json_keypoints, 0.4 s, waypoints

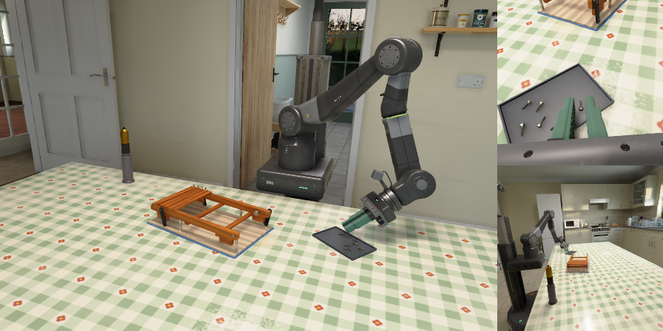R 427 240 32, 32 -75 -59, -92 -40 0, 13. Base. Camera 1383 274 504, -90 -32 -31, -34 94 3
{"arm": {"points": [389.0, 329.5, 102.0, 442.4, 246.6, 31.6, 412.0, 233.6, 31.8]}, "base": [0.0, 0.0, 0.000]}

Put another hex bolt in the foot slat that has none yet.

{"arm": {"points": [388.0, 323.8, 96.0, 443.2, 242.0, 25.7, 413.1, 228.3, 25.9]}, "base": [0.0, -0.1, 0.000]}
